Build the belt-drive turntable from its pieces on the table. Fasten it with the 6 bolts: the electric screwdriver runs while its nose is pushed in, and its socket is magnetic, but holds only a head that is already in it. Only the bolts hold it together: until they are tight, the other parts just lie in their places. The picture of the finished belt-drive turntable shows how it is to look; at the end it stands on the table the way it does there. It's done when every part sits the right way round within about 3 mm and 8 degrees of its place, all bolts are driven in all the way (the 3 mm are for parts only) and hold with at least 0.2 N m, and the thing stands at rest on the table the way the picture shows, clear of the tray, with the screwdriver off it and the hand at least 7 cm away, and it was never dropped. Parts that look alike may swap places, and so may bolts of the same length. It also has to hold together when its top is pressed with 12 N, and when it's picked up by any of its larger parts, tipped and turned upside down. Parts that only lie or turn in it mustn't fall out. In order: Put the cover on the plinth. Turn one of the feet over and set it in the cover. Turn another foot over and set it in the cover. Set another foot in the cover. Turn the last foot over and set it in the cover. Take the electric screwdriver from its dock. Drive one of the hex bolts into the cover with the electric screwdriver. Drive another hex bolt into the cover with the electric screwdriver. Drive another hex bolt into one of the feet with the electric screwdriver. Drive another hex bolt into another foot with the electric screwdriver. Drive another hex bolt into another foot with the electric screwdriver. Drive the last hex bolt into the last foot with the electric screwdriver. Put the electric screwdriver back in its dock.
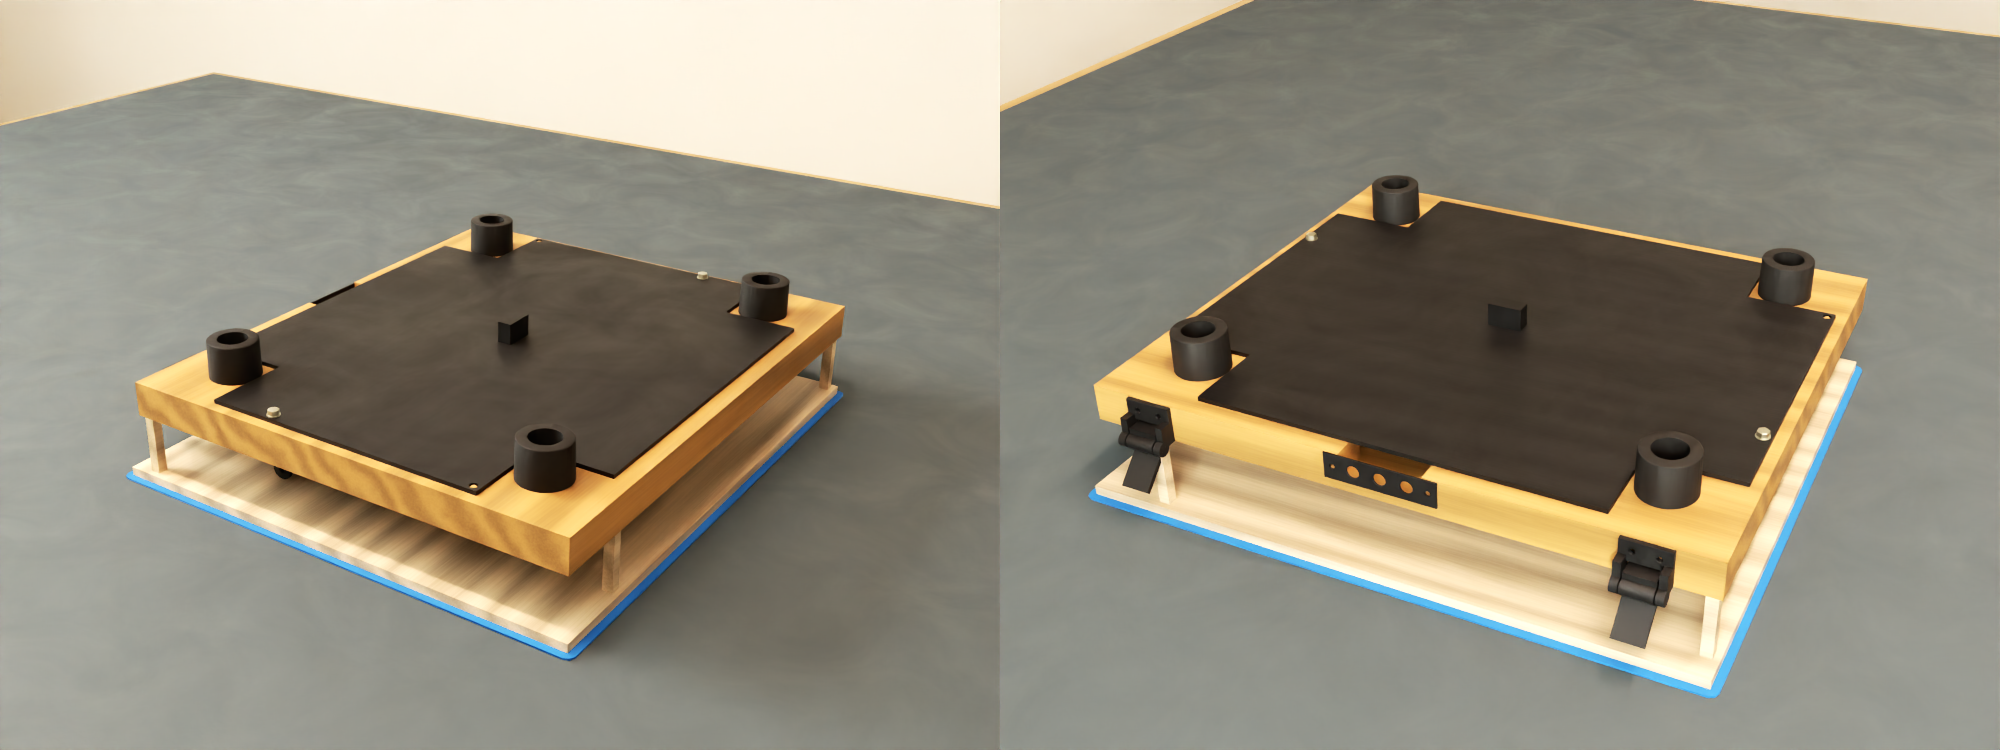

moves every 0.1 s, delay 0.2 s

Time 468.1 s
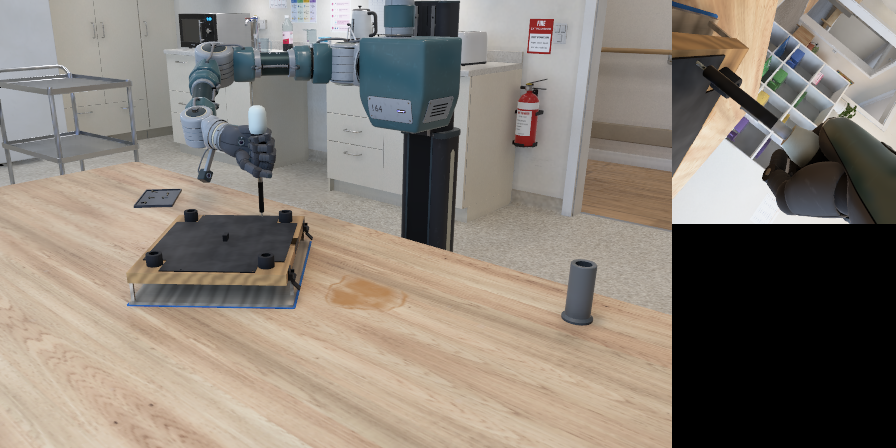C519 R467574550526511404595514528000t535564603i520538567m506536568r491533563l478531560e429534665

R501500499
hold
R500500500
hold
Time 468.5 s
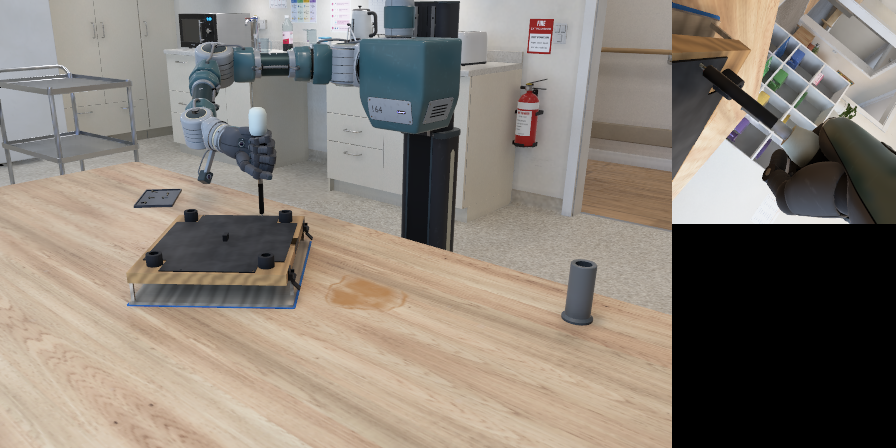C519 R467574549526511404595514528000t535564603i520538567m506536567r490533563l478531560e429535664

Rm500508493
R501500500r499509492
hold
R502501500
hold
R501501500
Rl499510488
hold
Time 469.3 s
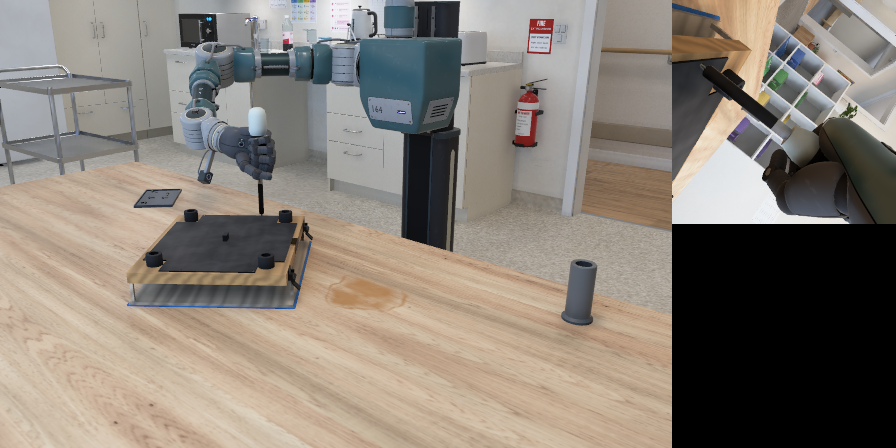C519 R466574549526512404595514528000t535564603i520538567m506536567r491533563l478531560e429534664

R501501500
hold
R501502500i500509490
R501502501
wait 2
R502502501
hold
R502503500
hold
R501502500
